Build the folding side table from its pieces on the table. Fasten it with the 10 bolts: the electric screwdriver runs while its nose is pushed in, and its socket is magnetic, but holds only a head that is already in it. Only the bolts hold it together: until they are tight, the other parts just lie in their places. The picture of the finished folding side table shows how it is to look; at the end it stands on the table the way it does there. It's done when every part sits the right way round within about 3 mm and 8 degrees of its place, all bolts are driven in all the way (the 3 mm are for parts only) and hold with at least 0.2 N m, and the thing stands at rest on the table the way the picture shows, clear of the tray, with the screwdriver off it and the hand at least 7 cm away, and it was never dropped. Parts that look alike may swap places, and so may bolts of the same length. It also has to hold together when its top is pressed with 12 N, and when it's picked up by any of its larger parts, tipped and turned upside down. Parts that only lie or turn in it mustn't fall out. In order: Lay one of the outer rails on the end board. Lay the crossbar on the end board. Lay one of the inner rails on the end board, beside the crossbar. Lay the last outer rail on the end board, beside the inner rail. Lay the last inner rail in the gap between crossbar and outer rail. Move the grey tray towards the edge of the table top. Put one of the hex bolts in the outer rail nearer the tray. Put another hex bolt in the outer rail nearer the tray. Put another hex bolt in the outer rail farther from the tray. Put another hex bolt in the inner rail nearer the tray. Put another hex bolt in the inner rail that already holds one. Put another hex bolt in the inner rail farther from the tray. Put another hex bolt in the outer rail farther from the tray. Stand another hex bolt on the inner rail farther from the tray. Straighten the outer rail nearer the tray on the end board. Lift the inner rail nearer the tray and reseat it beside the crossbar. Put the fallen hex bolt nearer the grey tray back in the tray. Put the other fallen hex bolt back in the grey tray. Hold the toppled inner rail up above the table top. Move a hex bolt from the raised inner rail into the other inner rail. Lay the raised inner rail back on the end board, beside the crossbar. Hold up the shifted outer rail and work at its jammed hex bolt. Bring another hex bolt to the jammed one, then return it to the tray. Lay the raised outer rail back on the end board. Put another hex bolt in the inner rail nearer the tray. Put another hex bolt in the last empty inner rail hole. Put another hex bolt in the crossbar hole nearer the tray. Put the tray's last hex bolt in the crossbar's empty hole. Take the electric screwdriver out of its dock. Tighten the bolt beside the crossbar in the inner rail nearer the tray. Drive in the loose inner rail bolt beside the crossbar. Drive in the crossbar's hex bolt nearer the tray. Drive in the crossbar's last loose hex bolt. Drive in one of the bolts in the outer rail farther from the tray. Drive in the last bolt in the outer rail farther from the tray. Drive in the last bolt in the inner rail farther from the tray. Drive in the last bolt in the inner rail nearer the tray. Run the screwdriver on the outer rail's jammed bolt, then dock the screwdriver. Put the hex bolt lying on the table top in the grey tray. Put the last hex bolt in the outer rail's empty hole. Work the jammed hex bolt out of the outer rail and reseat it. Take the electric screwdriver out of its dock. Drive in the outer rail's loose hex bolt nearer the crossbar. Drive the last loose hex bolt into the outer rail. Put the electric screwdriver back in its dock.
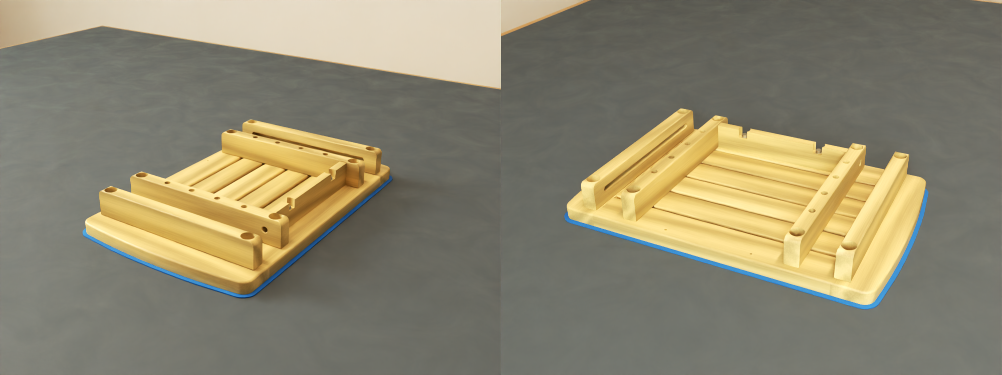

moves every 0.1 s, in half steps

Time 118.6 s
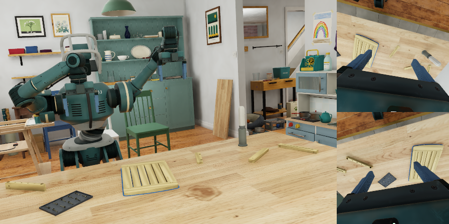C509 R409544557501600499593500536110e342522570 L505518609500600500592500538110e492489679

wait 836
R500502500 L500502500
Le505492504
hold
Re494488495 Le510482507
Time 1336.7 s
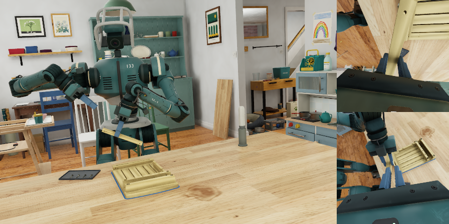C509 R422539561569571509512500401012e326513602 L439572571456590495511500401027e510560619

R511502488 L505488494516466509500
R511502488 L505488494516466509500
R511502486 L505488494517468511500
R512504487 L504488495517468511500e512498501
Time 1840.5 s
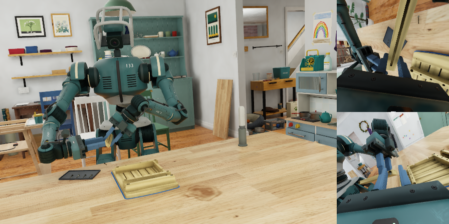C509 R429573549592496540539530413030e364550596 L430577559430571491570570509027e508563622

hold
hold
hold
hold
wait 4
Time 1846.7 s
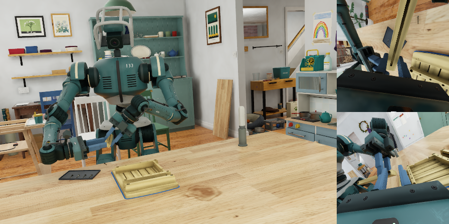C509 R430574549592496540539530413030e366550596 L431577559430571491571570509027e508563622

hold
hold
hold
hold
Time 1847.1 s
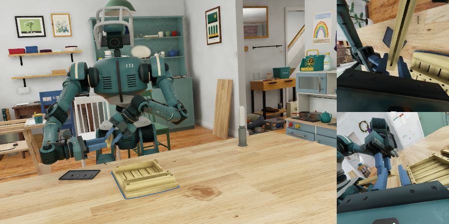C509 R430574549592496540539530413030e366550596 L431577559430571491571570509027e508563622

hold
hold
hold
hold
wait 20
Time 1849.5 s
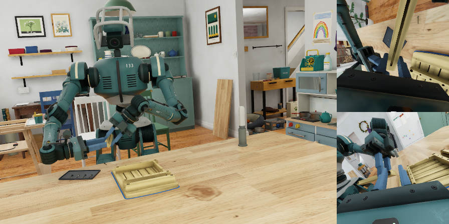C509 R430574549592496540539530413030e366550596 L431577559430571491571570509027e508563622

hold
hold
hold
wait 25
R502504501
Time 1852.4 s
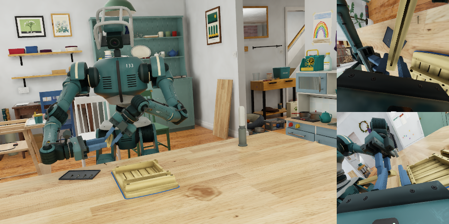C509 R430574549592496540539530413030e366550596 L431577559430571491571570509027e508563622

hold
R499506502 L499498502
hold
L499498504
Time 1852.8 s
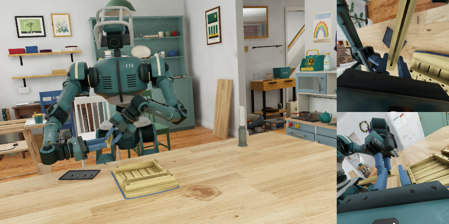C509 R430574549591495540540530413030e366550596 L430577559431571491571570510027e508563622

R502504501 L499496504
L499496504
R501504498 L498496506
R501506498
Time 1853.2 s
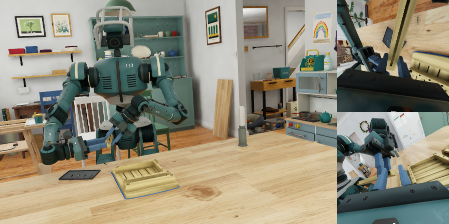C509 R431574550591495541540530414031e366550596 L431577560431572491571570510027e508564623

L498496506
L497496508
L497496508
R501506496 L496496509
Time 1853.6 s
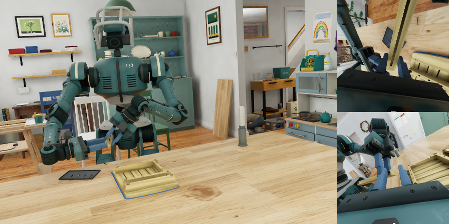C509 R431574550591495541541530414031e366550596 L431577560431572490571570510027e508564623

L497496510
R502506494
L496496509
hold
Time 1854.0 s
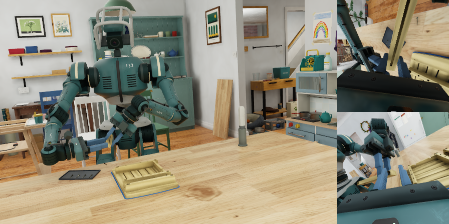C509 R431574550591495542541530414031e367550596 L431578560431572490571570511027e509564623

R500504493499504502500
L494494508
hold
hold
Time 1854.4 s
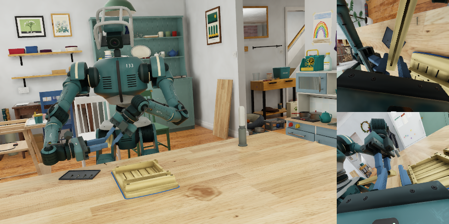C509 R431574550591495541541531414031e367550596 L431577560431572490571570511027e509564623

hold
hold
hold
hold
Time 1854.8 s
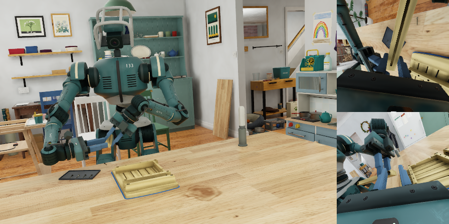C509 R431574550591495542541531414031e367550596 L431577560431572490571570511027e509564623

hold
hold
hold
hold
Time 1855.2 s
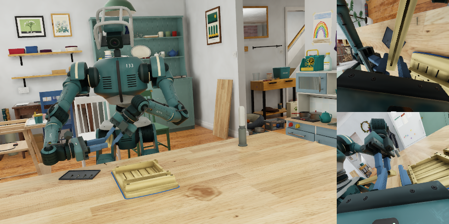C509 R431574550591495542541531414031e367550596 L431577560431572490571570511027e509564623

hold
hold
hold
hold
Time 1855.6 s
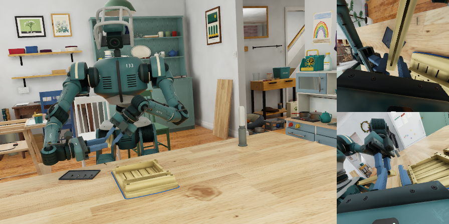C509 R431574550591495542541531414031e367550596 L431577560431572490571570511027e509564623

hold
hold
hold
hold
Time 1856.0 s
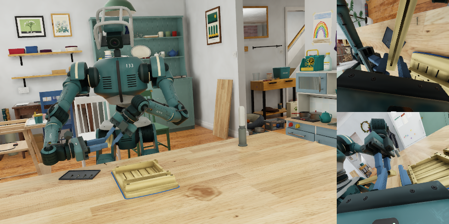C509 R431574550591495542541531414031e367550596 L431577560431572490571570511027e509564623

hold
hold
hold
hold
hold
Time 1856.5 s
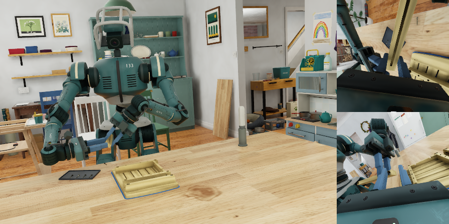C509 R431574550591495541541531414031e367550596 L431577560431572490571570511027e509564623

hold
hold
hold
hold
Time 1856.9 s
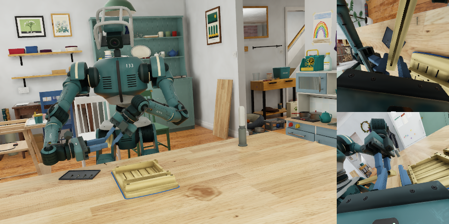C509 R431574550591495542541531414031e367550596 L431577560431572490571570511027e509564623

hold
hold
hold
hold
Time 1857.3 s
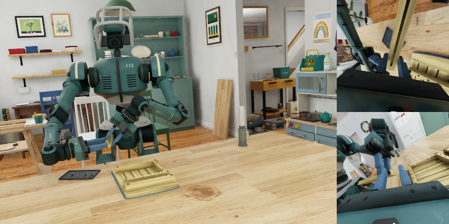C509 R431574550591495542541531414031e367550596 L431577560431572490571570511027e509564623

hold
hold
hold
hold
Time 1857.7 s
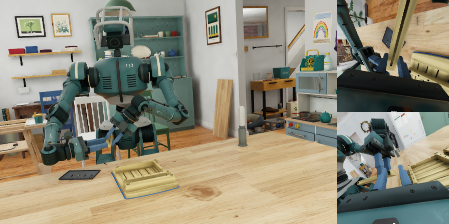C509 R431574550591495542541531414031e367550596 L431577560431572490571570511027e509564623

hold
hold
hold
hold
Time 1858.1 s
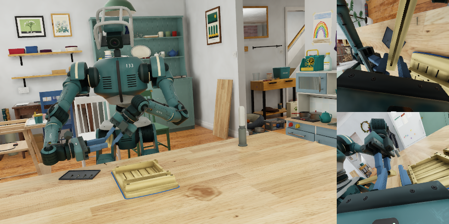C509 R431574550591495542541531414031e367550596 L431577560431572490571570511027e509564623

hold
hold
hold
hold
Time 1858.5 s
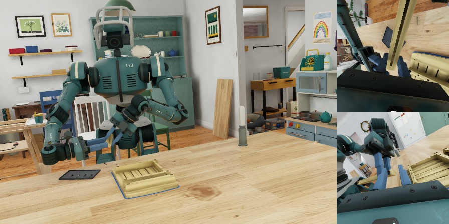C509 R431574550591495542541531414031e367550596 L431577560431572490571570511027e509564623

hold
hold
hold
hold
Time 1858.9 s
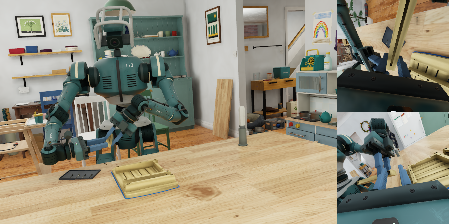C509 R431574550591495541541531414031e367550596 L431577560431572490571570511027e509564623

hold
hold
hold
hold
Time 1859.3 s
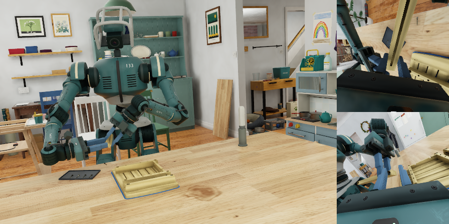C509 R431574550591495541541531414031e367550596 L431577560431572490571570511027e509564623

hold
hold
L493496510
R502504494
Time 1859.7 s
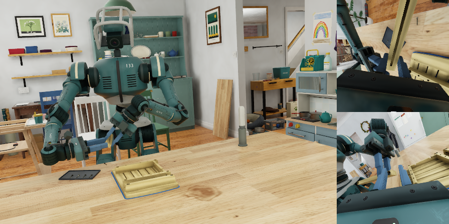C509 R431574550591495542541531414031e367550596 L431577560431572490571570511027e509564623

L493496512
R503502492
L493496512
R504502491 L492494514
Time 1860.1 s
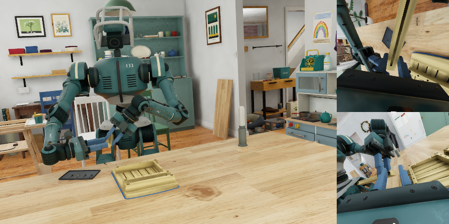C509 R431574550591495541541531414031e366550596 L430577562431571490571570510027e509564624

L492494514
L496496509
R504502495
L494496511
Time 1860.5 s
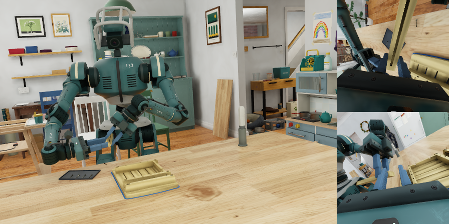C509 R431574550591495541541530414031e366550596 L431577562431572490571570511027e509565624

R504502495 L493496512
R505502494 L493498512
R505502494 L490498513
L490498513
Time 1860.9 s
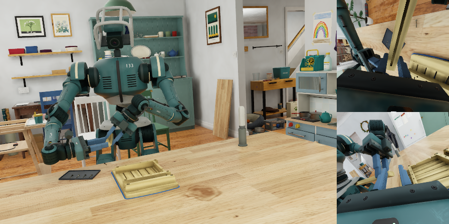C509 R431574551591495542541531414032e366550596 L431577562431572489571570511027e510565625

L490498513
R506500492 L490500513
hold
L490498513
R506500492
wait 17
